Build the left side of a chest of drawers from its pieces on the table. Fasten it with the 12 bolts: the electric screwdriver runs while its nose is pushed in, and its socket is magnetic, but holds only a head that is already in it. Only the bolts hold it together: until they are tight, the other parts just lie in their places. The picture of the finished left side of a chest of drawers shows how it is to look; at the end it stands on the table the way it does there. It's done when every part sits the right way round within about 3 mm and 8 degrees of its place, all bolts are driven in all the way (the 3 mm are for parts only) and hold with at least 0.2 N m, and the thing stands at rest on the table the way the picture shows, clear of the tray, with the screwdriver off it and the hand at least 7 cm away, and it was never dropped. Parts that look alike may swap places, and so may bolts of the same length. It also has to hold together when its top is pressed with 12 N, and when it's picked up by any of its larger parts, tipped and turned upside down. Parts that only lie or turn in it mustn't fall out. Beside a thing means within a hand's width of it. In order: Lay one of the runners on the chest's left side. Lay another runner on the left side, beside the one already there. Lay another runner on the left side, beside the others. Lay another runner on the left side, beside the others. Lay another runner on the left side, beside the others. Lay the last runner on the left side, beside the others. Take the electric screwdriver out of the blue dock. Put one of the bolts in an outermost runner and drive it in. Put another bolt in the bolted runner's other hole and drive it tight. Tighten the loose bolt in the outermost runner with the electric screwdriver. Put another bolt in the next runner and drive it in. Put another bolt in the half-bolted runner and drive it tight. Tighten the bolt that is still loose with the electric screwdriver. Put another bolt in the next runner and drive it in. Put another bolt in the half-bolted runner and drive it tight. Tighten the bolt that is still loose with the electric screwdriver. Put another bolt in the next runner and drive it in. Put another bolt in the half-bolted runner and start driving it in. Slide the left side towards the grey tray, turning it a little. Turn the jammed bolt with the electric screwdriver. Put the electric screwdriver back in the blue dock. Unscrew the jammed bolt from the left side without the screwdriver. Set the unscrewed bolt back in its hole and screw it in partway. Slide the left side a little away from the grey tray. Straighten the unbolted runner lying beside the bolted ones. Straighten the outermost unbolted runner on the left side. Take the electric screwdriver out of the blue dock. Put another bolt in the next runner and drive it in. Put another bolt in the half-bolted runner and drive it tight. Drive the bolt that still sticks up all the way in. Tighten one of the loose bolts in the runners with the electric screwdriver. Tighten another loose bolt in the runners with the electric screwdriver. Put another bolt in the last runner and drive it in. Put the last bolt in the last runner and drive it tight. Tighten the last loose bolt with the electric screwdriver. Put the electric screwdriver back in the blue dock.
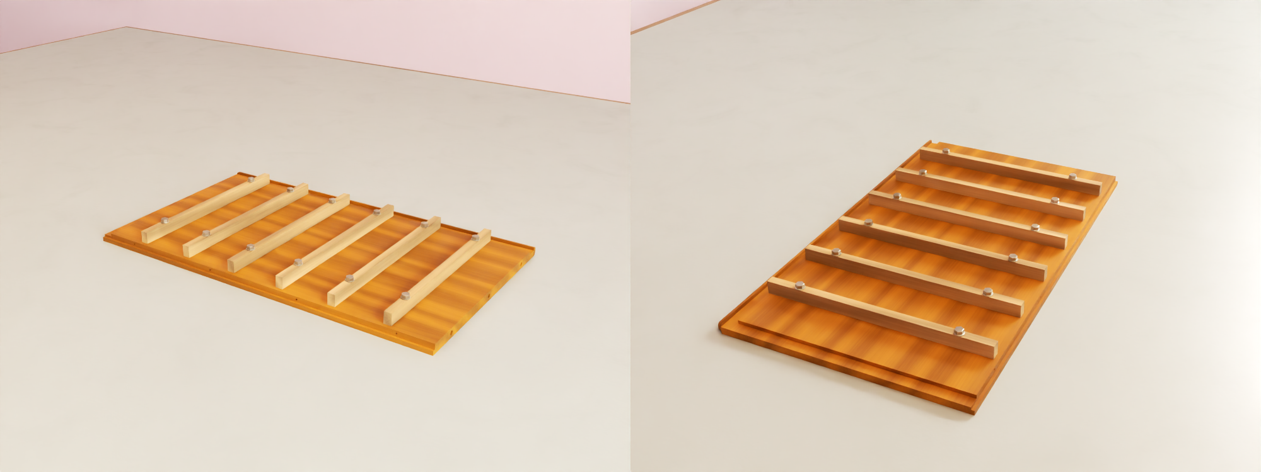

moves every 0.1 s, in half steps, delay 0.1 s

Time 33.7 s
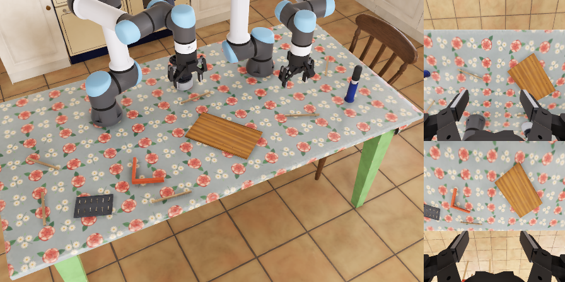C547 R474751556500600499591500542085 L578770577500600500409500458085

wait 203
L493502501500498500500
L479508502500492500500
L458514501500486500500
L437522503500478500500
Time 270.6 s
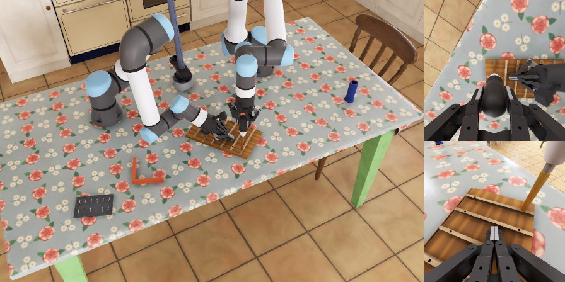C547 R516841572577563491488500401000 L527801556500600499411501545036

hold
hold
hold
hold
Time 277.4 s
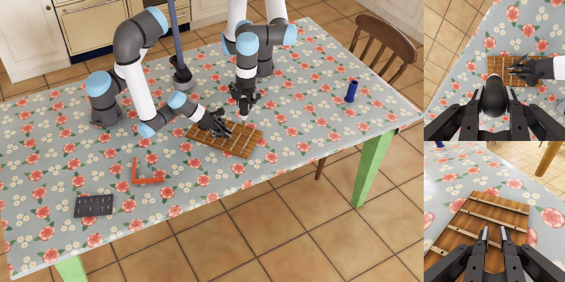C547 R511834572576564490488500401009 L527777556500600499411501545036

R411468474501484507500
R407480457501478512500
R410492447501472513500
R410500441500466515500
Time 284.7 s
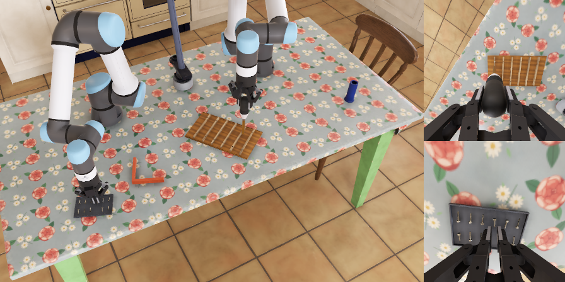C547 R380839489500600499598500521009 L528777556500600499411501545036

R500506500
R500510500
R500512500
R499512502
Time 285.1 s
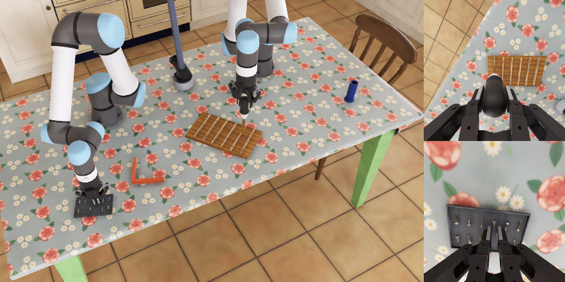C547 R380841489500600499598501521009 L528777556500600499411501545036

R500510500
R500506500
R500504500
hold
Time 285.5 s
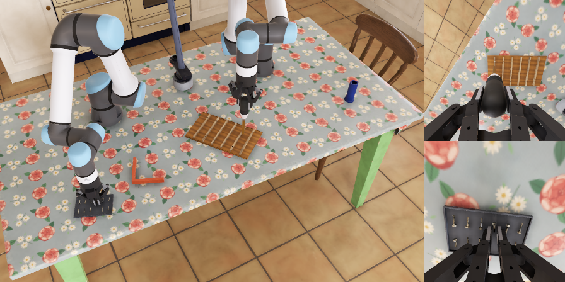C547 R380843489500600499598500521009 L528777556500600499411501545036

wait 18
R500502500500500500495
hold
hold
hold
hold
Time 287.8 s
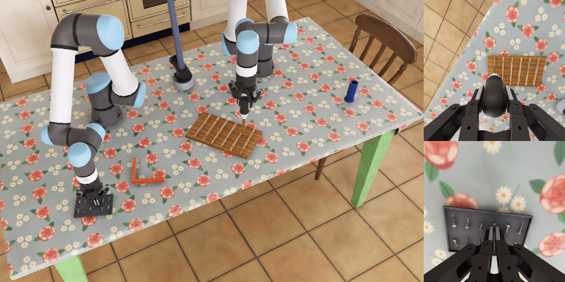C547 R380843489500600499598500521002 L528777556500600499411501545036

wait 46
R502492501
R502476501
R509454504502500501500
R525438513506502501500
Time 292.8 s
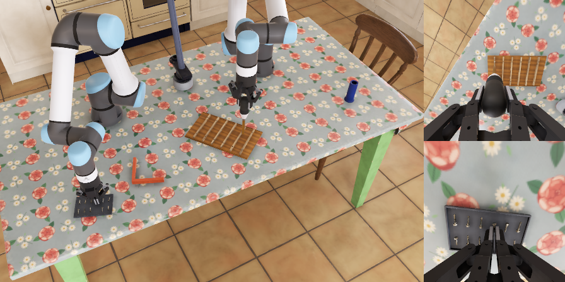C547 R380841489500600499598501521002 L528777556500600499411501545036

R543426521510502502500
R560426528514504504500
R571430533516504503500
R576432536519504502500
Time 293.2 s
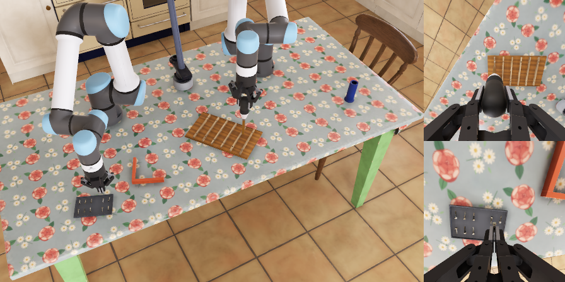C547 R389826493498600505598501519002 L528777556501600499411501545036

R576436536521504503500
R575438537523504503500 L500498500
R577440538525506502500
R581444540525506502500
